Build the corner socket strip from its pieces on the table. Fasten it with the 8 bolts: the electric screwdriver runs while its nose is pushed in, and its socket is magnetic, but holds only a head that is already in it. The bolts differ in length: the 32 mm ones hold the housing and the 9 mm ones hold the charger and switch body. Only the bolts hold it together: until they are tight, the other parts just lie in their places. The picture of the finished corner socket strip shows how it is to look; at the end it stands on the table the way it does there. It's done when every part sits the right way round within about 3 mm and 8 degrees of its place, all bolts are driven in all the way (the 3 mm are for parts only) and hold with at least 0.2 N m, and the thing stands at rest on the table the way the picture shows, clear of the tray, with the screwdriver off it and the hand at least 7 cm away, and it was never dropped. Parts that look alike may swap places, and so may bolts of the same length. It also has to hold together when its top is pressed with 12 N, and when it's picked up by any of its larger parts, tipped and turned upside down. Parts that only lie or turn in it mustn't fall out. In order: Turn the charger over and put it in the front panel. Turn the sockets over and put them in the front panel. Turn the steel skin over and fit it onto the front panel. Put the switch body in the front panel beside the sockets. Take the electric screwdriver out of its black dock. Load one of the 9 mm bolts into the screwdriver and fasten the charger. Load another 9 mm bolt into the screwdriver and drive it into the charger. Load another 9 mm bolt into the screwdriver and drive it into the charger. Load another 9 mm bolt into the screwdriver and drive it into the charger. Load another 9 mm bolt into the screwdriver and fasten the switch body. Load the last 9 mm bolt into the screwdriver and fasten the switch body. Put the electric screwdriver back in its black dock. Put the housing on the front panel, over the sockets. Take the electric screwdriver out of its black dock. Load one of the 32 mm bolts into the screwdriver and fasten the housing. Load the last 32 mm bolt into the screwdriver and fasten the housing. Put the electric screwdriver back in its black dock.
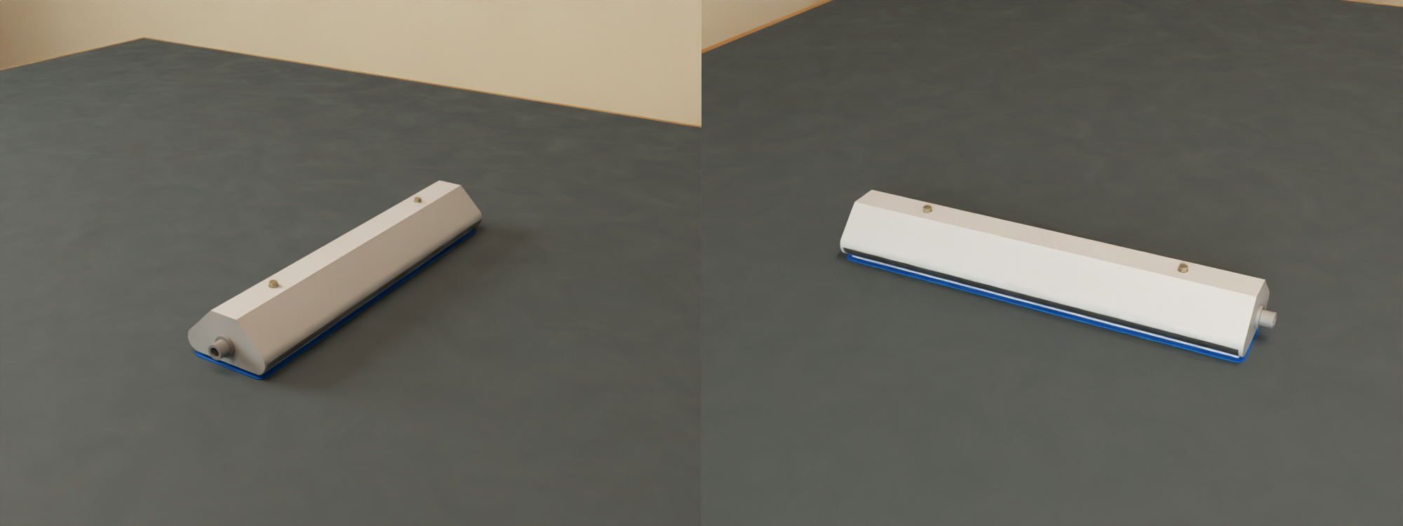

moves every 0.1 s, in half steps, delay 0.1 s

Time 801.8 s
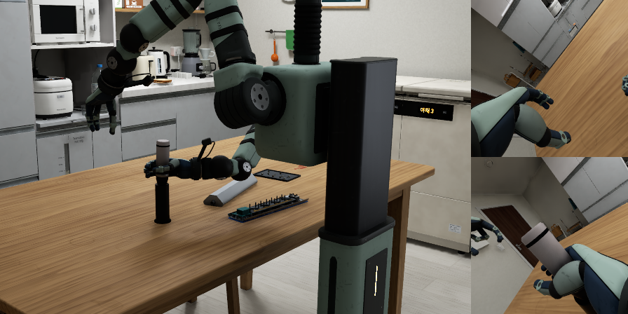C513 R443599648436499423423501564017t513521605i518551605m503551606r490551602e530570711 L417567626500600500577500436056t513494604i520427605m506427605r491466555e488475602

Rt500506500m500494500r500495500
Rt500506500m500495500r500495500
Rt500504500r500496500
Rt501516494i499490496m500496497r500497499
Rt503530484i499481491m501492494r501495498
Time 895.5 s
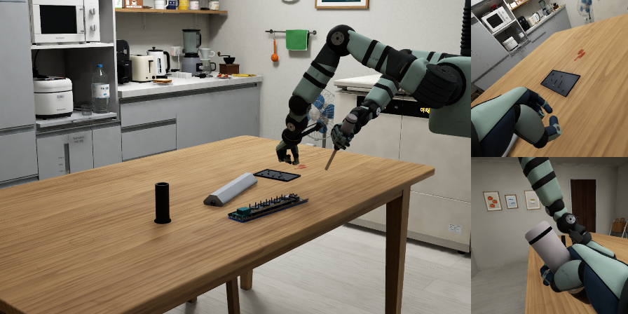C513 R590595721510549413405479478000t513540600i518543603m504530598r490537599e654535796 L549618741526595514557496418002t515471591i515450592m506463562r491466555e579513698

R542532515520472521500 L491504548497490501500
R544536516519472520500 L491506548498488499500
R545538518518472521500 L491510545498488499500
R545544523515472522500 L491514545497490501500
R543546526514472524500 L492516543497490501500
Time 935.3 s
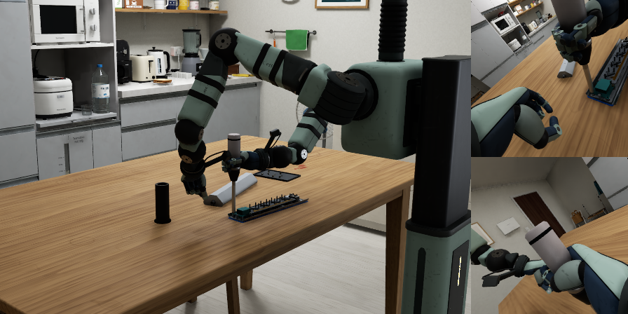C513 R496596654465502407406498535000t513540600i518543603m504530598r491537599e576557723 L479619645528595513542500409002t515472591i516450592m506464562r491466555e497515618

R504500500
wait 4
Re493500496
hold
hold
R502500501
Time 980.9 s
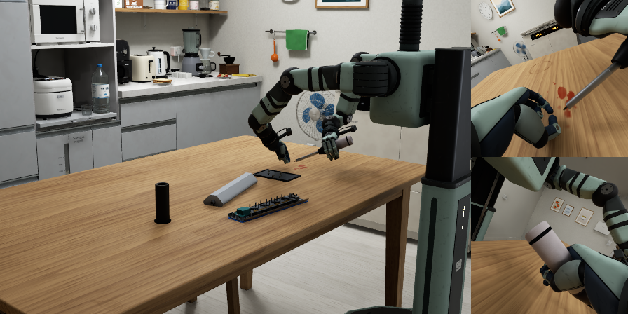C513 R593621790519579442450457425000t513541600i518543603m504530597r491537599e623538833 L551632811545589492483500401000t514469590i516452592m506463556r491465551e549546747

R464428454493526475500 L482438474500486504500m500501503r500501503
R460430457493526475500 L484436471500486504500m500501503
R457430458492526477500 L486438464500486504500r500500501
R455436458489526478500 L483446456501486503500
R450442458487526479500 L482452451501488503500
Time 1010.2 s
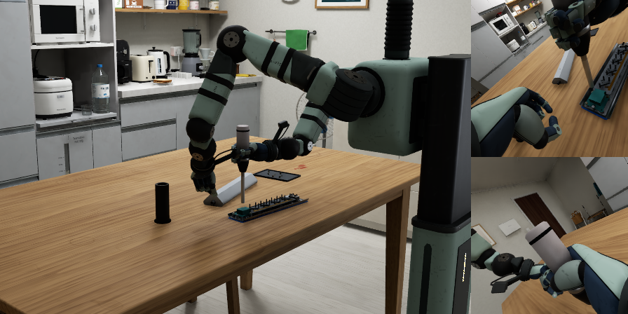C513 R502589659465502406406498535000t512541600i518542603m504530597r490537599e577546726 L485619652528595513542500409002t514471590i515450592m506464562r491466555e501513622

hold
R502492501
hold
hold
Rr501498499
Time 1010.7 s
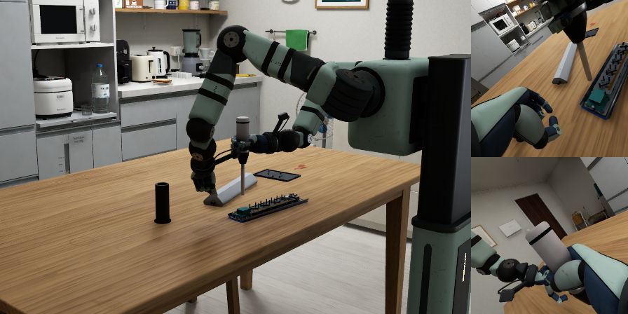C513 R502585659465502406406498535000t512541600i518542603m504530597r490537600e577542727 L485619652528595513542500409002t514471590i515450592m506464562r491466555e501513622

B501497500
B503491500
Rr500497498 B505482500
R506498506 B508472500
Rr500498499 B510464500
Rr500500501 B512457500
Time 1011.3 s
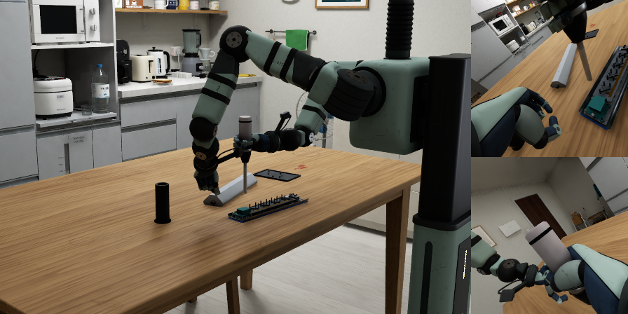C513 R505585665465502406406498535000t512541600i518542603m504530597r490536599e580542734 L488619658529595513542500409002t514471590i515450592m506464562r491466555e505513629

B514450500
Rr500499500 B516444500
Rr501497499 B518439500
B519436500
B519433500
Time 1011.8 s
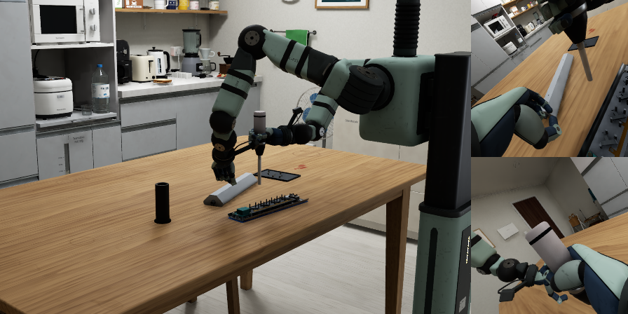C513 R517585692465502406406498535000t512541600i518542603m504530597r490537600e592542760 L499619684528595513542500409002t514471590i515450592m506464562r491466555e516513655

Rr501497498 B519431499
B520431499
B520432500
B519434500
B518438500
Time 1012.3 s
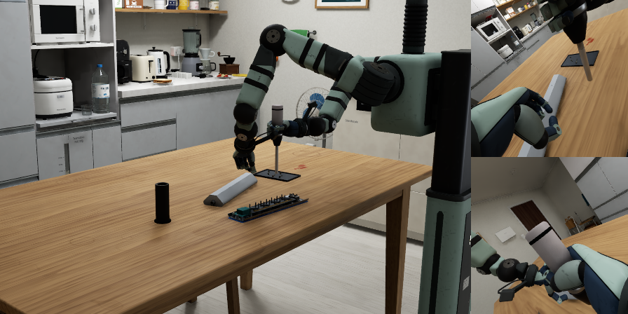C513 R531585723465502406406498535000t512541600i518542603m504530597r491536599e607542794 L513619715528595513542500409002t514471590i515450592m506464562r491466555e531513689

B517443500
B515448500
Rr500499499 B513453500
B511460500
B509469500
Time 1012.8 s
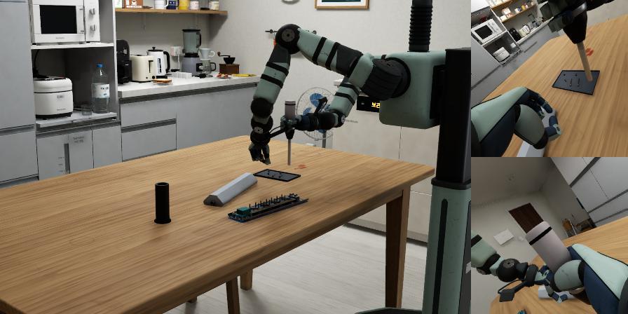C513 R545585755465502406406498535000t512541600i518542603m504530597r491536599e620542822 L527619747528595513542500409002t514471590i515450592m506464562r491466555e544513717

B507478500
B504486500
Rr500499500
Rt510522487
hold
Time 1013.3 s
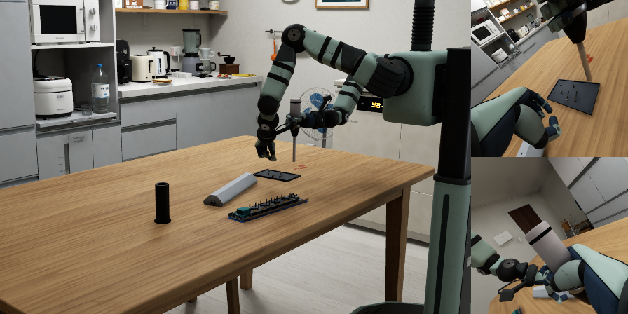C513 R549585765465501406406498535000t512541600i518542603m504530597r491536598e624542832 L532619758528595513542500409002t514471590i515450592m506464562r491466555e548513728

hold
hold
hold
hold
hold
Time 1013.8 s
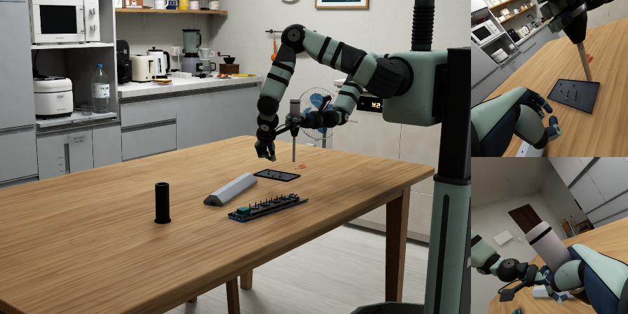C513 R549585765465502406406498535000t512541600i518543603m504530597r491537599e624542832 L532619757528595513542500409002t514471590i515450592m506464562r491466555e548513727

hold
hold
hold
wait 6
R504496500
R506492501504496500500 L504492505500496500500
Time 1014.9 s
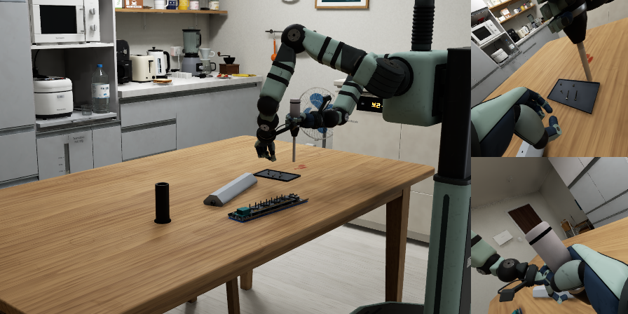C513 R549585765465502406406498535000t512541600i518543603m504530597r491537599e624542832 L532619757528595513542500409002t514471590i515450592m506464562r491466555e548513727

R511488501510490499500 L504488509500492500500
R516492500517484498500 L503488515499484502500
R523498497522478501500 L504492518499478502500
R529504493526474503500 L503496520499472502500
R531508494528472504500 L504500521498470499500
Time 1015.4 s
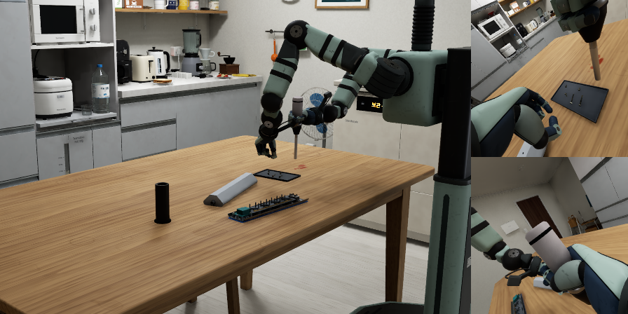C513 R553584764478514403403494522000t512541600i518543603m504530597r491537599e625536832 L532617760526595516554500416002t514471590i515450592m506464562r491466555e550510729

R534512496528472504500 L506500522498470499500
R538514501528472507500 L505500524499468502500
R544516504527472508500 L505502524499468502500
R545518505526472510500 L505502524498468499500
R548522509525472512500 L505502524498468499500
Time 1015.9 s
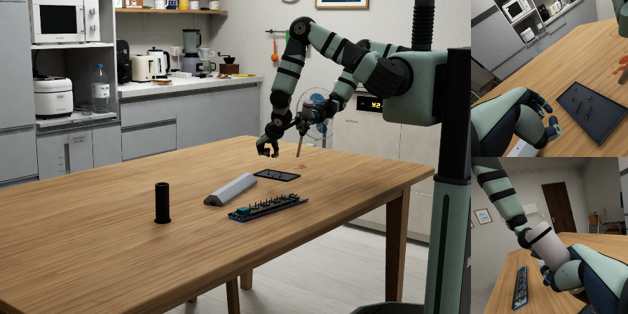C513 R562589764498534406401487497000t512541600i518543603m504530597r491537599e625528831 L532618766521595521574499432002t514471590i515450592m506464562r491466555e555507736

R552522513523472515500 L503502523497468501500
R555524517522472517500 L503504523497468501500
R555528520522472517500 L505506524498468499500
R555530524521472519500 L504508521500470500500
R556532527519472520500 L503508520499470502500
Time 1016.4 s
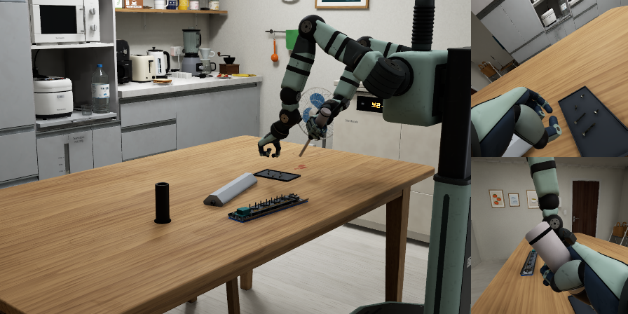C513 R577598769516556419409476466000t512541600i518543603m504530597r491537599e625525830 L532620773515596525591496459002t514471590i515450592m506464562r491466555e563506746

R555534533518472521500 L503508520497468501500
R554536539518472521500 L503510520498468499500
R552538543515472522500 L504514518498468499500e518518526
R552542543511470525500 L503516515500468500500e505520516
R549546544510472526500 L502514513500466500500e493522508
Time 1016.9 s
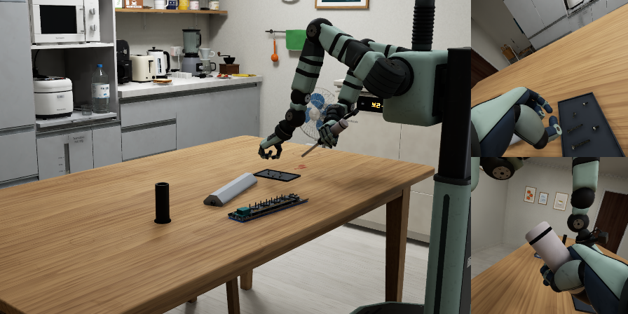C513 R590607778521569431425467443000t513541600i518543603m504530597r491537599e626527832 L532623778509596527599496484002t514471590i515450592m506464562r491466555e570508755

R546548544510472526500 L503516511500466500500e490524506
R542554544509472525500 L504518509498468499500
R536558543506472526500 L504518509498470499500
R530558540502474524500 L502518508500474500500
R523554536503480520500e527570522 L503520504500478500500e492530507
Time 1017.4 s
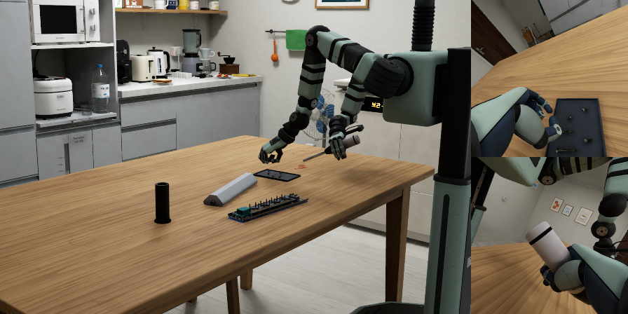C513 R602623792519579442455455423000t513541600i518543603m504530597r491537599e628540836 L533628782500596528599495516002t514471590i515450592m506464562r491466555e570514758

R515548522502488513500 L502524501e479532497
R507540508 L500526500500496500500
R501524498 L501518498
L501506498500500500500
hold
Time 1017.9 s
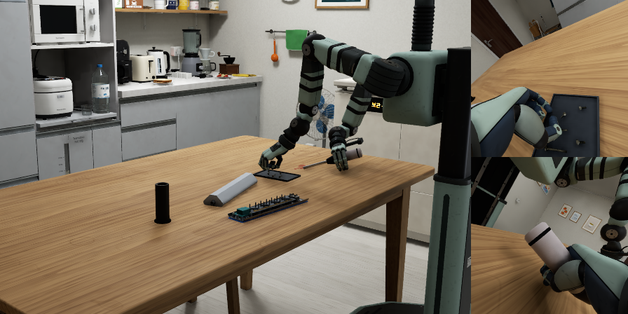C513 R604634796517581444464452420000t512541600i518542603m504530597r491537599e632553839 L533633783498596528597495523002t514471590i515450592m506464562r491466555e568521759

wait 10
Rr500499500
hold
hold
Rr500498499
hold
hold
hold
Rr500499500
hold
hold
Rr501498499
hold
hold
hold
hold
hold
Rr500497498
hold
Rr500498499
Rr500500501
hold
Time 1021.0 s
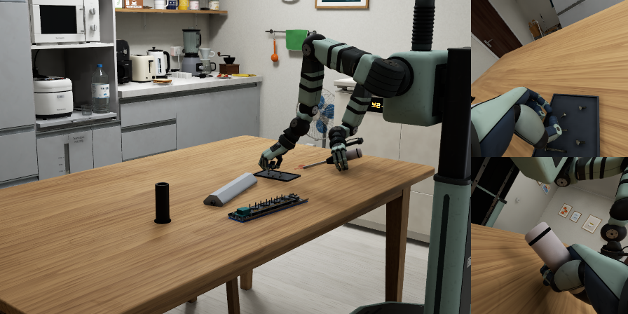C513 R604634796517581444464452420000t512541600i518542603m504530597r490537600e632553839 L533633783499596528597495523002t514471590i515450592m506464562r491466555e568521759

Rr501499500
Rr501497499
Rr501496498
hold
hold
hold
Rr500498499
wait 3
L500500500
L498504503500504500500
L499510506500506500500
L498516508502506501500
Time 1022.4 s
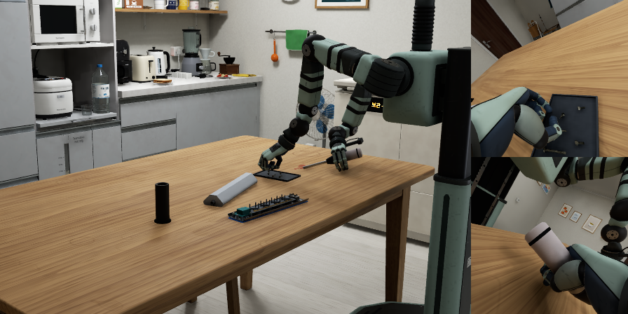C513 R604634796517581444464452420000t512541600i518542603m504530597r490536599e632553839 L532634783499596528598495522002t514471590i515450592m506464562r491466555e568522759

L498518508502506501500
L500518504500506500500
L501514503
L502512501
L500508500
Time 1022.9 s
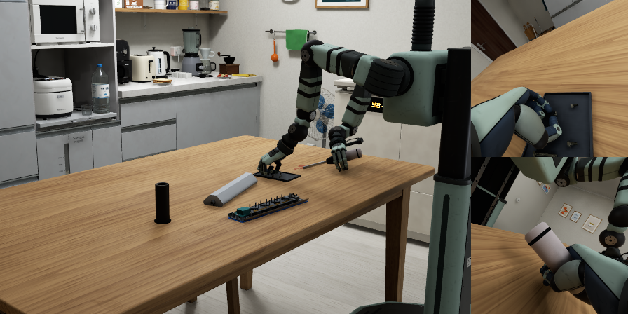C513 R604634796517581444464452420000t512541600i518542603m504530597r490536599e632553839 L532639785500596528598495517002t514471590i515450592m506464562r491466555e567526760

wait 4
Lt500500501
Li499499502
L503504499
L504504497t500497500i500502501
Lt500495500i500504500
Li500505500
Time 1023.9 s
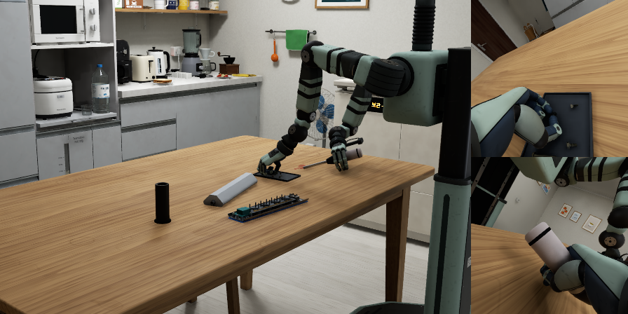C513 R604634796517581444464452420000t512541600i518542603m504530597r490536599e632553839 L532639785500596528598495517000t514470590i515452591m506464562r491466555e567527760

Lt500496500
L504504497i500504500
Lt500500499i500501499
Lt501498498i501503498m500500498r500500498
L504502497m500500497
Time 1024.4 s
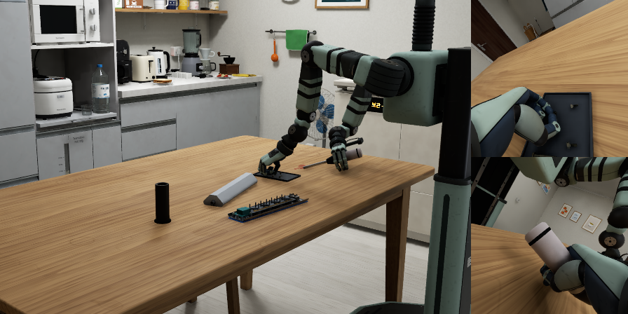C513 R604634796517581444464452420000t512541600i518542603m504530597r490536599e632553839 L532639785500596528598495517000t515467590i516455591m506464562r491466555e567527760

L504498497t501497499i501503499r500500498
L503490499t500497499m500500497r500500498
L503482499m500500497r500500498
L501478498t500496498i500504498r500500498
L501478498m500500497r500500498
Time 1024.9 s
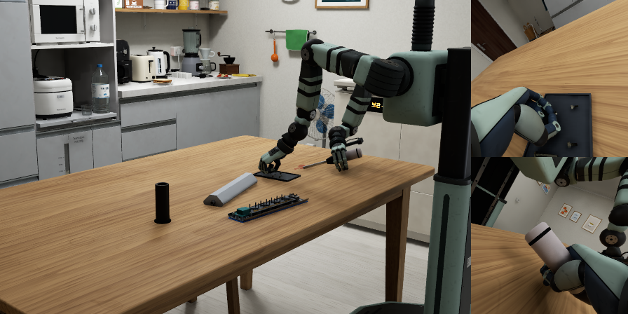C513 R604634796517581444464452420000t512541600i518542603m504530597r490536599e632553839 L532637785500596528598495517000t515466590i517455591m506464558r491466552e567525760

L501482498r500500498
L501486498m500500498r500500498
Lm500499498r500499498
hold
Lr500499499
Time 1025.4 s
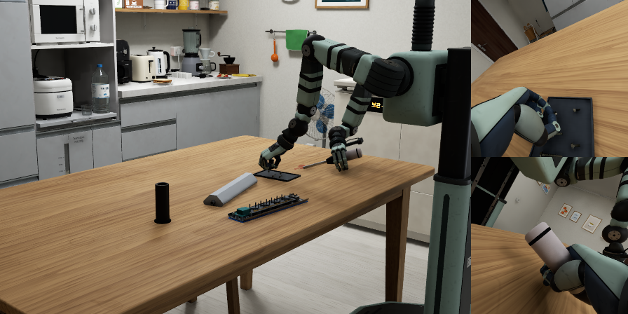C513 R604634796517581444464452420000t512541600i518542603m504530597r490536599e632553839 L532634785500596528598495517000t515466590i516456591m506463554r491465549e568522759

Rr501497499 Lr500499499
hold
L503498499502506501500
L507498504502512501500
Rm500499499 L509498508502520501500
L514500512503528499500
L515500513504532500500
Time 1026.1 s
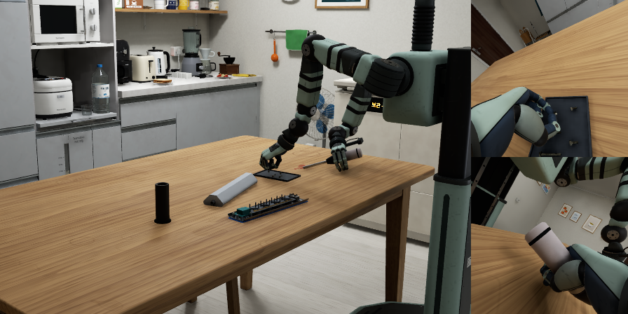C513 R604634796517581444464452420000t512541600i518542603m504530597r490536599e632553839 L533634786502596529599495509000t515466590i516456591m506463554r491464548e568521759

L517498514504534500500
Rr501497498 L518498517504536500500
L518500517504538500500
L518502517504538500500
L516502516504536500500
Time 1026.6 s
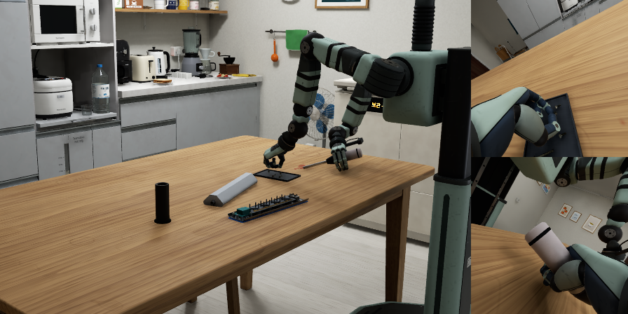C513 R604634796517581444464452420000t512541600i518542603m504530597r490535599e632553839 L537634791511595530597496477000t515466590i516456591m506463554r491464548e566520757

Rr500498499 L518500517505536498500
L518500517504536497500
L518500517503536499500
Rr501499500 L516500516504538500500
L518500517505538498500
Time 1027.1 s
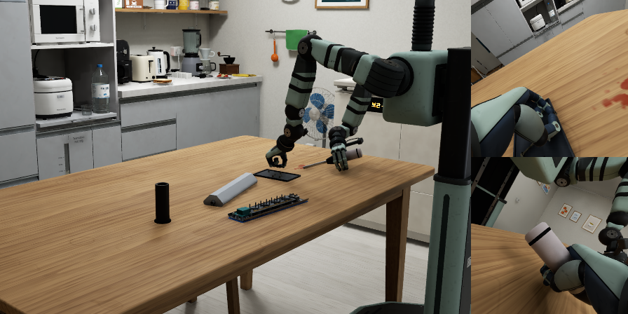C513 R604634796517581444464452420000t512541600i518542603m504530597r490535599e632553839 L542635796522594527584496446000t515466590i516456591m506463554r491464548e564522755

L518498517504536497500
Rr501497498 L518498517504536497500
L519498515504536497500
L520500518504536497500
L517498519504536497500
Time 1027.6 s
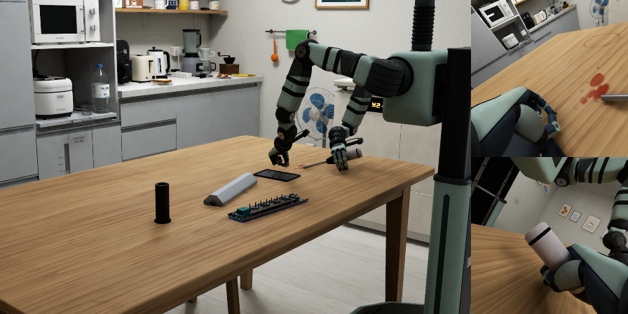C513 R604634796517581444464452420000t512541600i518542603m504530597r491536599e632553839 L547635801532592522561497421000t515466590i516456591m506463554r491464548e561526755

Rr500499499 L518500517502538497500
L518500517502538497500
L519502520502536497500
Rr500499499 L519502520502534497500
L520502518502536497500
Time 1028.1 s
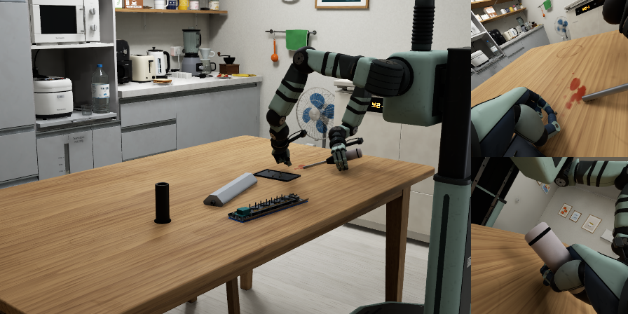C513 R604634796517581444464452420000t512541600i518543603m504530597r491536598e632553839 L551635805539591512534498406000t515466590i516456591m506463554r491464548e560532755

Rm500498499r499500500 L520502518503536495500
L520502518503536495500
L521504516502536497500
Rr500500501 L519504515501534498500
L518504513502530497500
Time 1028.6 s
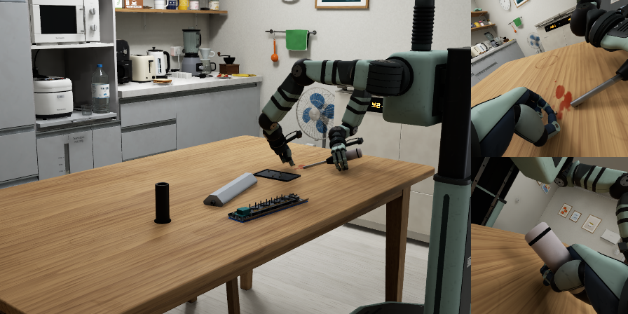C513 R604634796517581444464452420000t512541600i518542603m504530597r490536598e632553839 L557636811545589498498499400000t515466590i516456591m506463554r491464548e559543755

L518508508501522498500
Rr501498499 L521514503501512498500
Rr501497499 L518510501
hold
Rr500498499
